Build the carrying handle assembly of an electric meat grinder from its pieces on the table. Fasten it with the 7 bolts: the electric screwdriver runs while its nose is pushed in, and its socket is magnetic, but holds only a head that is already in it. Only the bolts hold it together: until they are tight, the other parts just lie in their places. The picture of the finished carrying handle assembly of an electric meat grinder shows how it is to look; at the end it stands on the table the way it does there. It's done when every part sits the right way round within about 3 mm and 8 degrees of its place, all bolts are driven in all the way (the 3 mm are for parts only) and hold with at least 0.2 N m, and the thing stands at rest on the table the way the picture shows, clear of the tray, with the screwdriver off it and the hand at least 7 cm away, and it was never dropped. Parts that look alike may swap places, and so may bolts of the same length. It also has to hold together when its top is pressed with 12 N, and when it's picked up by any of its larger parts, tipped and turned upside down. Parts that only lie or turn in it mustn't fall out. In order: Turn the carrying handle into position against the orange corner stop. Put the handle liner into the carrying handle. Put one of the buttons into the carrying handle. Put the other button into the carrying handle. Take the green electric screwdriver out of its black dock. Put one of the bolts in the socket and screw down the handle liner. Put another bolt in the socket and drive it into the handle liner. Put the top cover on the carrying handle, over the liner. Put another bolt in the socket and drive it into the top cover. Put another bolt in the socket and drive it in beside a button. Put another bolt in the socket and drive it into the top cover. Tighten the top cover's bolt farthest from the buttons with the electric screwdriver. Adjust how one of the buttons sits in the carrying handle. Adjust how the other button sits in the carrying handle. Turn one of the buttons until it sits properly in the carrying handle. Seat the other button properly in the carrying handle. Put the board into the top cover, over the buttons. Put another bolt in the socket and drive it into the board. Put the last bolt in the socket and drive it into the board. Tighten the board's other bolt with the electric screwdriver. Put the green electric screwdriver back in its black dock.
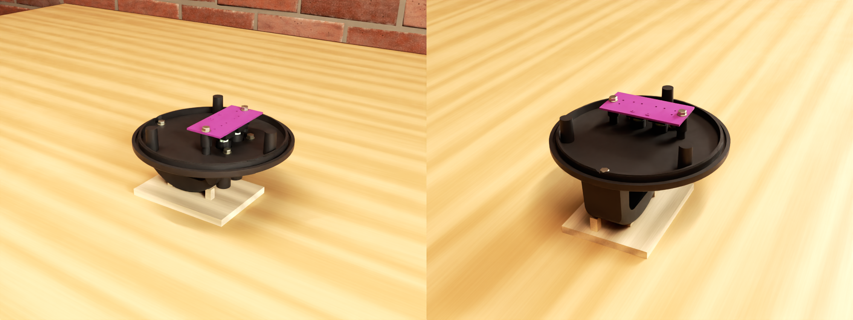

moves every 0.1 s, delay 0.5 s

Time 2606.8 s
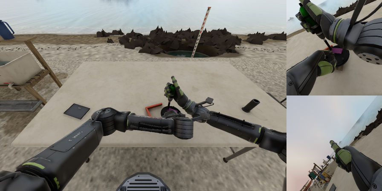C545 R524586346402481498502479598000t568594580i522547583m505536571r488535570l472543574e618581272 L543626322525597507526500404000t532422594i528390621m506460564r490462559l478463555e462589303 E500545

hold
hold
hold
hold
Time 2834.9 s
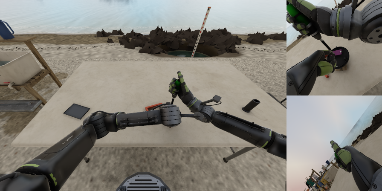C545 R527577347403477502507479597000t566595580i522547582m506536568r489534566l472543573e620581269 L538621324517599500498500400000t532422594i529390621m506460564r490462559l478462555e455593302 E500545

R498500500 L499503499e500496501
R498499499 L499501499500500500500
hold
hold
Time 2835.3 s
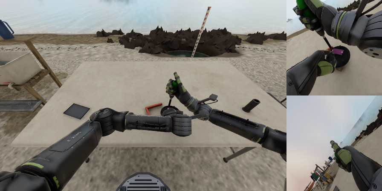C545 R526580347403477498503479598000t566595580i522547582m506536568r489534566l472543573e619581271 L542625323524597506526500403000t532422594i529390621m506460564r490462559l478462555e460589303 E500545

L499499499
hold
hold
hold
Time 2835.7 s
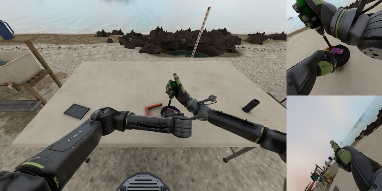C545 R526581347403477498503479598000t566595580i522547582m506536568r489534566l472543573e619581271 L542627323525597506526500403000t532422594i529390621m506460564r490462559l478462555e460589303 E500545

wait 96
R499499499 L501499496
R499500499501500499500 L504499491
R499501499 L507498486
R499501498 L510498483
R499502498 L510499483
L507500485
R498500499 L504502490
